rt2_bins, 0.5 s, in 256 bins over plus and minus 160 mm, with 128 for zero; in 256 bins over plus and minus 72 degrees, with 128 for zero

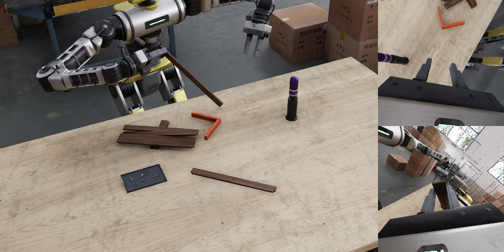R 373 -149 349, -5 100 -1, 64 3 77, 27. L 408 253 221, 16 -50 -85, -99 -5 -16, 45. Base. Camera 1706 -932 1139, -68 44 -59, 59 81 -7

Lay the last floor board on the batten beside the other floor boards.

0 109 171 86 153 122 137 221 176 59 114 111 73 103 150 128 128 128
